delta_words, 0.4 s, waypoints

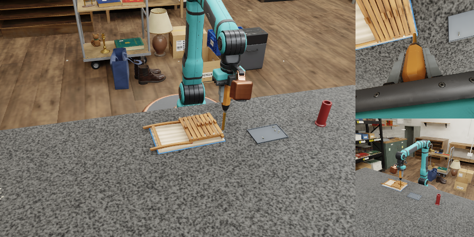R 188 653 1042, 0 100 -1, 96 0 28, 31. Base. Camera 855, 0 58 81, 100 0 0

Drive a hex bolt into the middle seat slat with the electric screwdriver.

R up 6 close 10 B500500500
